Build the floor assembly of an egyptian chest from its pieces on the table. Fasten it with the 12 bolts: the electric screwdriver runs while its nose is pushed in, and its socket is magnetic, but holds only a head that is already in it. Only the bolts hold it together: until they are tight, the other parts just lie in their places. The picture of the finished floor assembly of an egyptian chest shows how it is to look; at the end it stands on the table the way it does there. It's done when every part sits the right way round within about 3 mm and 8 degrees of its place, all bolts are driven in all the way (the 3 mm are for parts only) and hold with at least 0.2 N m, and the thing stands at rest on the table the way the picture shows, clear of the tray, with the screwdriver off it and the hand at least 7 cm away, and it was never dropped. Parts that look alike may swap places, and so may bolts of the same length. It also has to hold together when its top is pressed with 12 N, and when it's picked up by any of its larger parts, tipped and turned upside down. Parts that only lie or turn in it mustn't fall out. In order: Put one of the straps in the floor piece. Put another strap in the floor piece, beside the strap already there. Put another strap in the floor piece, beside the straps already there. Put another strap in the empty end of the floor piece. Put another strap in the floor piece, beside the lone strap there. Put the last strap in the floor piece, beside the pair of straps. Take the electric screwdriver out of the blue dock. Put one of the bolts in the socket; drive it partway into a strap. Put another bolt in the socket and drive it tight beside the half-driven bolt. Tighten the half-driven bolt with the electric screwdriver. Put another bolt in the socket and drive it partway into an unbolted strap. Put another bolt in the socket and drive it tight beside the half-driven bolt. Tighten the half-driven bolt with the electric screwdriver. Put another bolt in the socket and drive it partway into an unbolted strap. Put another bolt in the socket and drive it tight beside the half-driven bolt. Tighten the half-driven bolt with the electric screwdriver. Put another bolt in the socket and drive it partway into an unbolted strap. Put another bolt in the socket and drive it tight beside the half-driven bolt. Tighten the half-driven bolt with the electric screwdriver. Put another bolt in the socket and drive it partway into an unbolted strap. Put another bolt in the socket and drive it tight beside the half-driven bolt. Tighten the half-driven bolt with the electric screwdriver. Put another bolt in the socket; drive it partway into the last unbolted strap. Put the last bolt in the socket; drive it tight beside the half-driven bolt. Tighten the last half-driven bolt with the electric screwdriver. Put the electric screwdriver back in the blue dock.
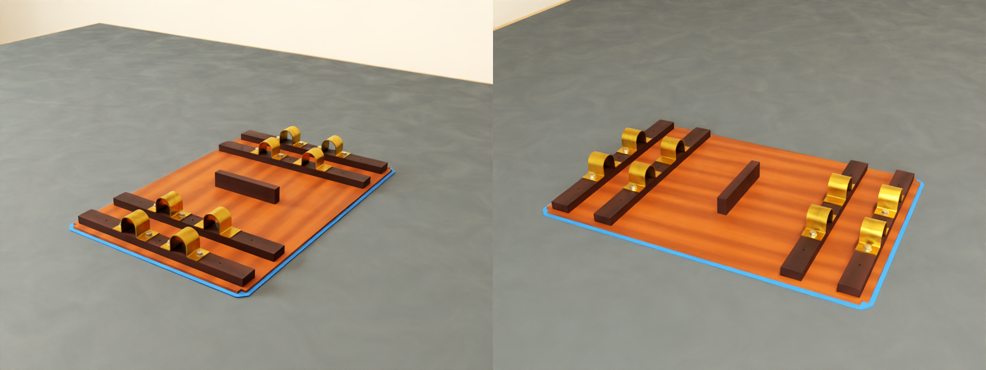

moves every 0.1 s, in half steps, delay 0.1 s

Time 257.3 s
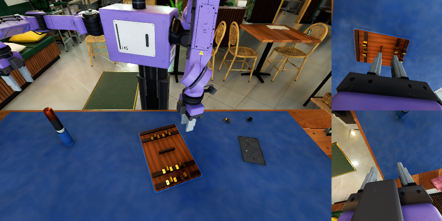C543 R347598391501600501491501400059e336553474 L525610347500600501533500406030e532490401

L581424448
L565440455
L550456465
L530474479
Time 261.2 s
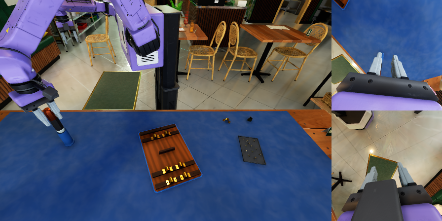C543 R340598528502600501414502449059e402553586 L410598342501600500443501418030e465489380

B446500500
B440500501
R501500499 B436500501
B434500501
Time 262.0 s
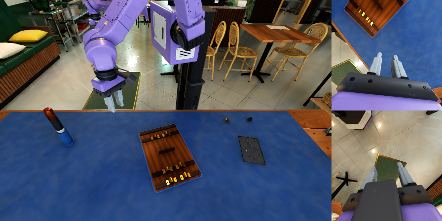C543 R388597545501600500414501449059e448553603 L460597360501600499444500417030e512489398

R493502499 B466500500
B479500500
B491500501
R493502493 L499502496 B499500505
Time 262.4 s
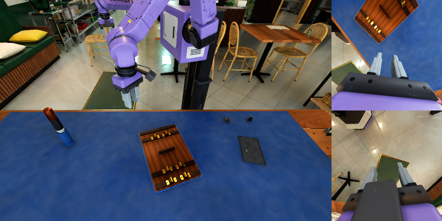C543 R398597549501600500414501449059e457553607 L469597363501600499444500417030e522489402

R489504486499496499500 L506504492500498500500 B501500513
R488502473500494500500 L521502485500494500500 B501500523
R489498460500492500500 L540500481500492500500 B500500533
R491496450501490501500 L550498479500490500500 B500500541
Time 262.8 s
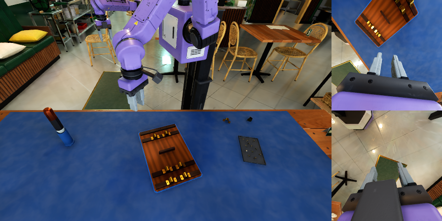C543 R392598537501600500419501441059e448553599 L479597358501600499451500413030e529489401

R489498446500490500500 L553500479500490500500e521494504 B500500549
R489500449500490500500 L548502483500490500500 B500500556
R491502453500490500500 L545502486500490500500 B500500563
R495500458500492500500e475510466 L545500492500492500500 B500500569
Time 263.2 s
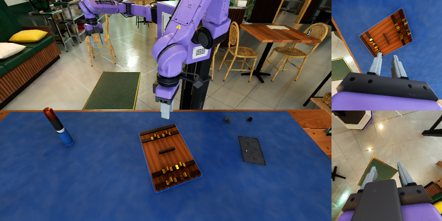C543 R387598504502600500434501425059e427553578 L510597349501600500471500404030e548488402

R499498459500492500500 L542498495500492500500 B500500575
R503498463500494500500 L538500496500492500500 B500500579
R505498468499494501500 L533500499 B500500581
R504500476 L524500502500496500500 B500500583
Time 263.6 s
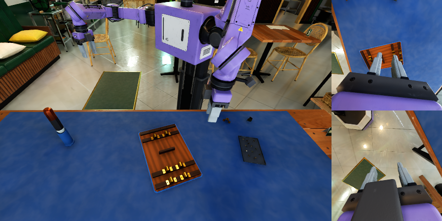C543 R390598464502600501456502410059e409555545 L551597347501600500498500400030e571488409

R503500483499496501500 L520500503500496500500e503494500 B500500585
R504500487 L514498503 B500500585
R504500493500498500500 B500500584
R500500500 L501500501 B500500582
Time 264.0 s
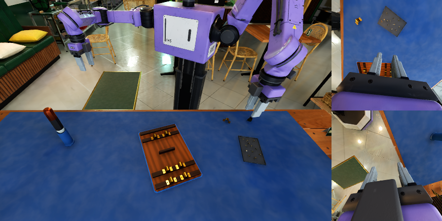C543 R403598427501600501481501402059e401554510 L589597356501600500525500403030e592487421

R497500506 L494500500 B500500579
R493498513500502500500 L489500497500502500500 B500500574
R490500515500504500500 L483500491500504500500 B500500569
R484500521500506500500 L477498488500506500500 B500500563
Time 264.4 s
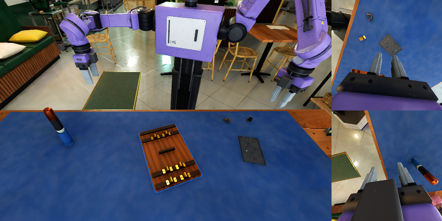C543 R420598401501600501502501400059e400554482 L617597371501600500544500410030e606487434

R481500524500506500500 L473498484500506500500 B500500557
R477500528500506500500 L470498481500506500500 B500500550
R473500529500506500500 L469500477500508500500 B500500541
R470500532500508500500 L465500476500508500500 B500500532
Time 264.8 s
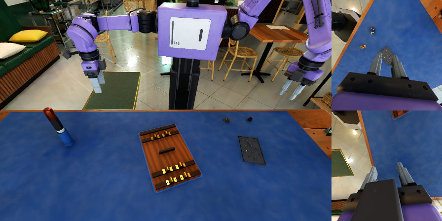C543 R432598388501600501514501401059e402554466 L630597381500600501554500416030e614488443

R466500534500510500500 L461500471500510500500 B500500524
R463500536500510500500 L459498467500510500500 B500500515
R461500538500510500500 L459498467500510500500
R464500538500510500500 L461500469500510500500
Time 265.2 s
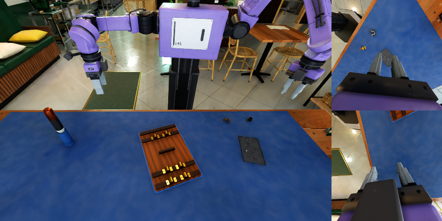C543 R431598389500600501513501401059e402553467 L630597380500600501553501416030e614489443

R470500532500508500500 L465500473500508500500
R480500522500506500500 L475500483500506500500
R490500513 L487500490
hold
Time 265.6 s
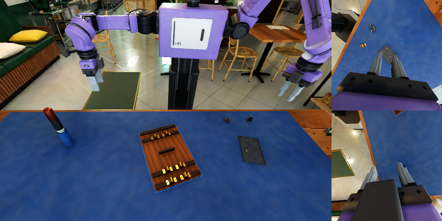C543 R427598393501600501509501400059e401553473 L625597376501600501550500413030e612489441

hold
L500500500
hold
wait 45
R500500500500500500476 L500500500500500500530
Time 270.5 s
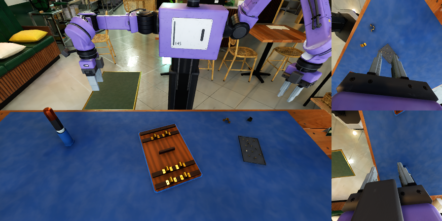C543 R427598394500600501509501400059e401553473 L624597376501600501550500413030e612489441

R513500499500508497500 L500508506500490500500
R531500497500520492500 L498518516500476500500
R555498496500534483500 L498534527500456500500
R574498495502548479500 L498546535500440500500
